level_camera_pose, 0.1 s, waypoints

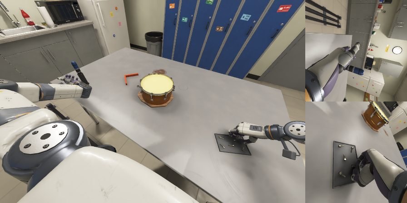R 450 543 220, 0 100 1, -77 0 63, 5, tips 17 33 106, 18 61 108, 6 44 74, -9 40 66, -21 39 60. L -563 376 619, -31 -44 84, 80 -60 -2, 0, tips 64 -95 80, 23 -80 105, 5 -84 111, -13 -78 106, -31 -69 91. Base. Head 32 48. Camera 552, 0 74 67, 100 0 0
R613636305500600501423500563005t500500500i500500500m500500500r500500500l500500500 L359594405469456584580440498000t500500500i500500500m500500500r500500500l500500500 B500500500 E500500

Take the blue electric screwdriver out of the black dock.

R613636305500600501423500563004i499500500m499499500r500501500l500500499 L358594407485463592593462500000m500499501r500501500l499500500 B500499500 E498500
